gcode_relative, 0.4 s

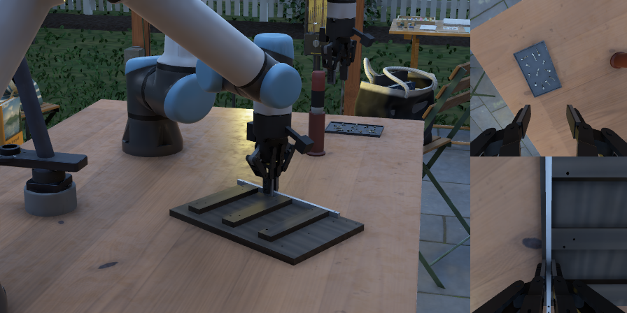R 413 141 800, 0 0 -100, -50 -87 0, 6. L 478 699 913, 0 0 -100, -43 -90 0, 55. Camera 687 -1263 1324, -23 92 -31, 97 24 0

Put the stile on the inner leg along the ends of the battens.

T1 G91 G1 X0.2 Y1.0 Z-2.0 A0.0 B0.0 C0.0 S0.0
